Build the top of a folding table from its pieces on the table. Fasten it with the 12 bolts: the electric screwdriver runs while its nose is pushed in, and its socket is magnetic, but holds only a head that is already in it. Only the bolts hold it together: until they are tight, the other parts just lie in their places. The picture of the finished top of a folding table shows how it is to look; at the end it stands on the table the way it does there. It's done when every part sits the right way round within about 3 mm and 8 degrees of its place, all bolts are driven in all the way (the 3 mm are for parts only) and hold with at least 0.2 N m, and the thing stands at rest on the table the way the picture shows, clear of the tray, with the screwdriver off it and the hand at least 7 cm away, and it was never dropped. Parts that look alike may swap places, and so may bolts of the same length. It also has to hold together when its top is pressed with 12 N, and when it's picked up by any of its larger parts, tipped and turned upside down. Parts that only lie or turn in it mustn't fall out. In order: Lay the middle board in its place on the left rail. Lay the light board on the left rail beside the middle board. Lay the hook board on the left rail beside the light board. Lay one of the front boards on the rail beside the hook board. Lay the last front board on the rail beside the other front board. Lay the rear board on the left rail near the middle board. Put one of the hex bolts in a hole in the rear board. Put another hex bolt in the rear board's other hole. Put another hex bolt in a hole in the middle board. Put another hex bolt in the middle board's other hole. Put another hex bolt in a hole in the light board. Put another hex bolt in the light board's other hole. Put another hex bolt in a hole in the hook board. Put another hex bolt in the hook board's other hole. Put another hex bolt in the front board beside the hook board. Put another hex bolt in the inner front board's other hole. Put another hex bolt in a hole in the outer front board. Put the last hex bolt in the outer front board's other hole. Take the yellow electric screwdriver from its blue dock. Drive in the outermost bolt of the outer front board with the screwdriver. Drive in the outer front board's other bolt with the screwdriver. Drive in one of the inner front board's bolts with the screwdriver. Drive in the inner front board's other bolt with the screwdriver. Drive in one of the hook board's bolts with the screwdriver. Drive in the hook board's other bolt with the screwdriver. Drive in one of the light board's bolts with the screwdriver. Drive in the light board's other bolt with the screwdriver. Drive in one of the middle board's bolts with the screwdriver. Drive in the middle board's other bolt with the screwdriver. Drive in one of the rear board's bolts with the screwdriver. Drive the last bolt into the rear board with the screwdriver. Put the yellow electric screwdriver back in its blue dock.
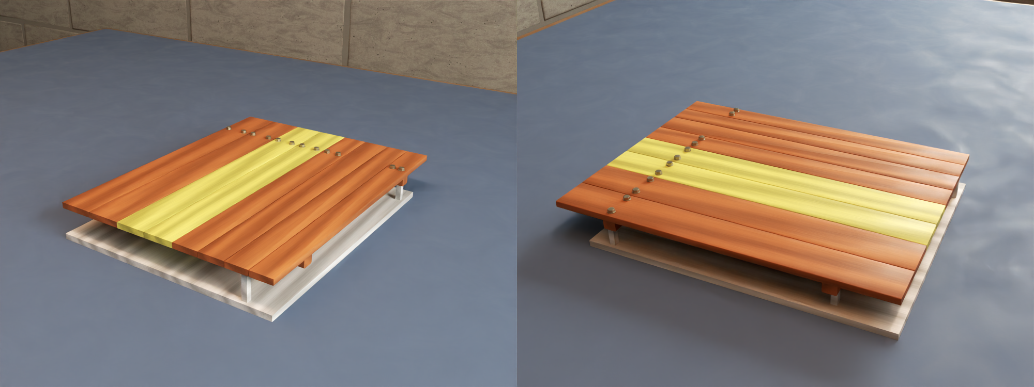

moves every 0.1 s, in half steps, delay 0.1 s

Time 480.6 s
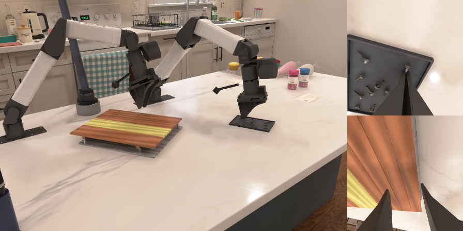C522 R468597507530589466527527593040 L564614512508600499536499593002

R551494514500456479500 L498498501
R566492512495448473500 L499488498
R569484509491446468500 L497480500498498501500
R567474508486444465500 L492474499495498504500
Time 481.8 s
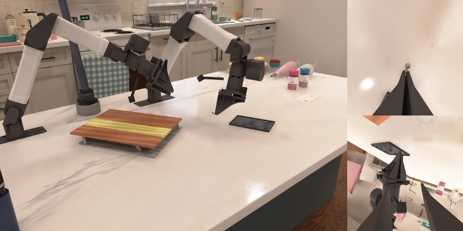C522 R498586512586551498469555578040 L535605510467592477514529595002

R514510498499498498500 L396448502482472555500
L402444503481470558500
L412446505486472554500
L425448504488474547500
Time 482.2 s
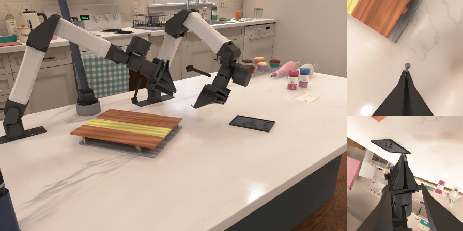C522 R500587511587550498469556577040 L516597510443570458484541590002

L443456504490480538500
L464466504494486526500
L480480504497492515500
L490488503499496508500
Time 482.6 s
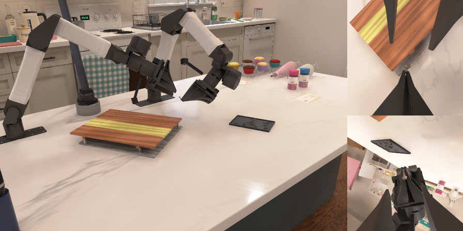C522 R500587511587550498469556577040 L506590510435554446464540584002

hold
hold
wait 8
R506506500
hold
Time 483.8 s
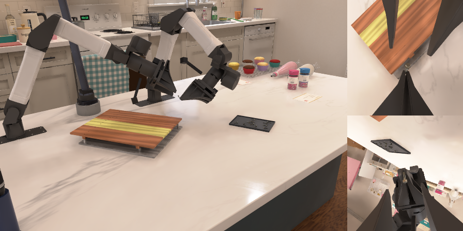C522 R500587511587550498469556577040 L506589510434553446463540584002

R510508499
R517510498498498501500
R520512499
R518512500498500501500
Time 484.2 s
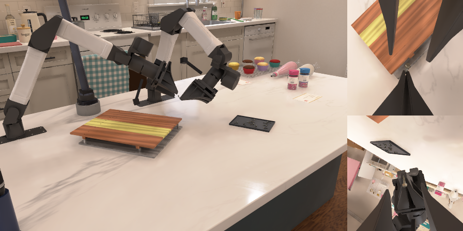C522 R502588511586550498469556576040 L506589510434553446463540584002

R513510500
R510508499498500501500
hold
hold
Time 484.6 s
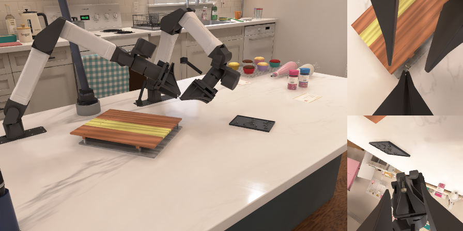C522 R504589512586550498469557576040 L506589510434553446463540584002

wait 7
R502504499
R500500500500500500500
R502498496500500500460
hold
R500500500500500500500
hold
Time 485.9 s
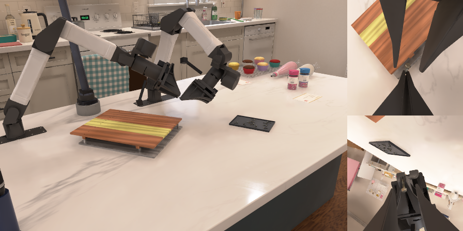C522 R504589512586550498469557576007 L506589510434553446463540584002

hold
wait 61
L498496501500498500514
L498496501500498500510
hold
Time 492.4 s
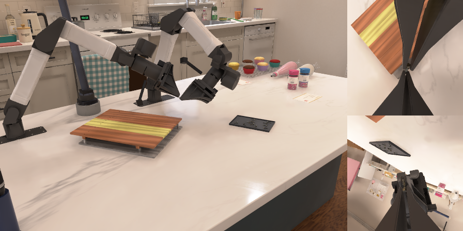C522 R504589512586550498469557576006 L506589510435553446463540584014

hold
R497498503 L501496502
R490494506 L504496505501500502500
R477492507504500505500 L511498506502504499500
R457494511508500512500 L524500506499506490500
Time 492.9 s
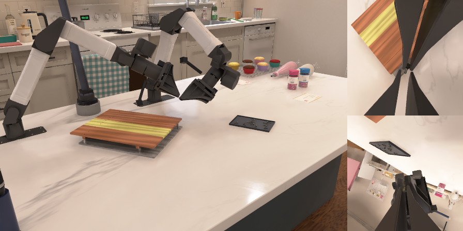C522 R504589512586550498469557576006 L506589511434553446462539584012

R435500516513500521500 L536506506499512480500
R413512519519502531500 L548516501497520466500
R399518521521504540500 L559528494496526456497
R388520517522508544500 L570534490497528447500
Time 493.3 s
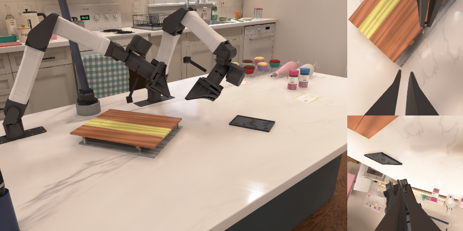C522 R492590514579562502462546580006 L512590511438561451475544586012

R383516514521510546500 L579536485499528443500
R377512511518514545500 L589534481500528439500
R377508511517514544500 L598530479502528441500
R381504512515516542500 L602528478504528444500
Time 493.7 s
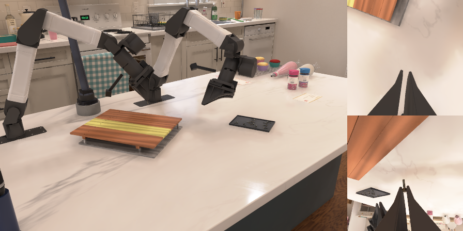C522 R470594517557582507458522588006 L527596509456581460510548587008

R396502511513514536500 L604532477507526447500
R419504507508512528500 L605538478510524447500
R444508506506508519500 L605542481512524450500
R470514505503504510500 L606540480514522451500
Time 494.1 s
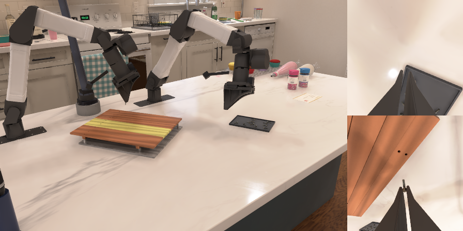C522 R450595518536593509463505593006 L547602505482594470541534585008

R487516503502502506500 L602536478512520453500
L590528478509516458500
L569520483508512467500
L549514487507508478500
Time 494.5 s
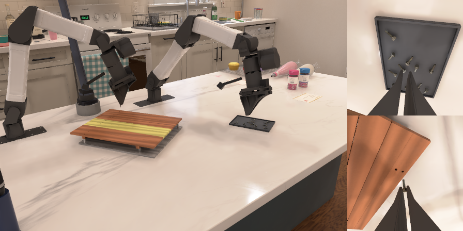C522 R447598518531595510465502594006 L566609502508598480559512580008

L529510491504506486500
hold
hold
hold
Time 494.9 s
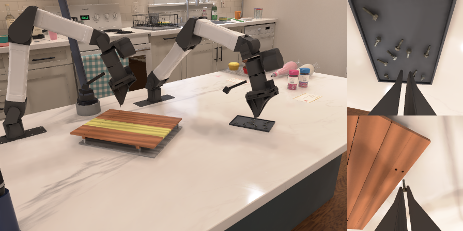C522 R447598518531595510465502593006 L573610500518597482563503578008

hold
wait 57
R500500503502500499500 L498512501503498500500
R501498504502500496500 L498514501503496500500
R500502503500500494500 L497520503504492502500
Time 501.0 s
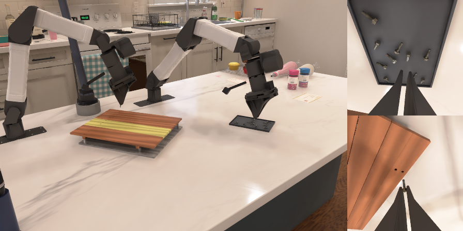C522 R447598518531594510465502594006 L573610500519597482563503578008

R501506502502500493500 L497524503504488502500
R500510500 L497526503504488502500
R500512503500500494500 L497526505
R500512503500500497500 L497522503503496500500
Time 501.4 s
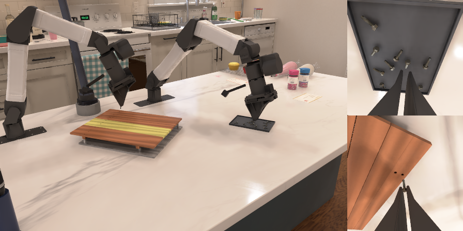C522 R447600518534593510465502594006 L573613501519597485557502582008

R499514498500500500500 L496520501
R500510500 L498516501501498502500
R503504497 L497516500
hold
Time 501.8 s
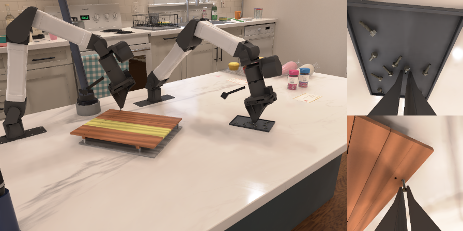C522 R447602518535593510465503594006 L573614502519597485556501583008

R500504503500500503500
R498500504498500501500
R498496501499502498500
R500494500502500499500
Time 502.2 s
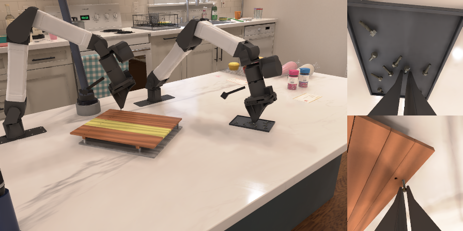C522 R447602519534593510465503594006 L572614501519597486556501583008

R497494497
R497498497
R499502496501500502500
R500504497
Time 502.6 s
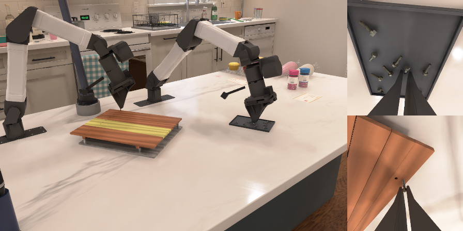C522 R446602518535593510465503594006 L572614501519597486556501583008

R498504501498500501500
R500502503499500496500
R501498502502502487500
R500498500506500482500
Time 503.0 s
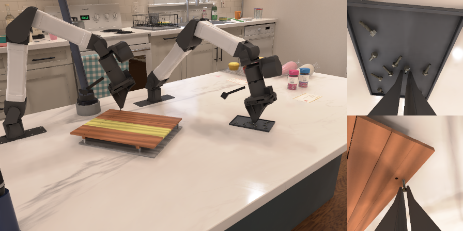C522 R447602518535593510465503594006 L572614501519597486556501583008

R498498501506500479500
R500498503505500478500
R498496501506500476500
R497502500504500483500
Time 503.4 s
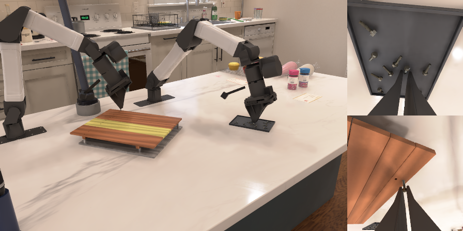C522 R447602519547587514466504594006 L572614501519597486556501583008

R496510498
R497512500500500500500
hold
R496504501
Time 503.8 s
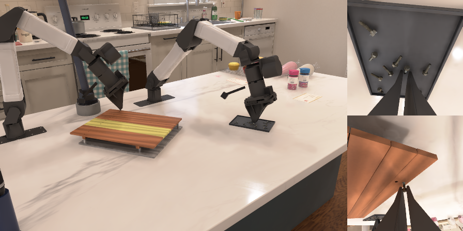C522 R446603518553583516466504594006 L572614501519597486556501583008

R497504500498500501500
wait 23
R498500501500500500500 L498512501
R501496502502500499514 L497508503501500502497
R503494500500500497504
hold
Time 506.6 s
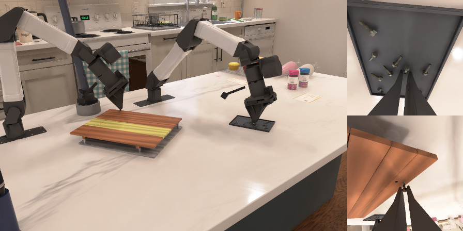C522 R447603518553583516466504594017 L572614502519597485556501583006

hold
hold
L497508503501500502497
hold
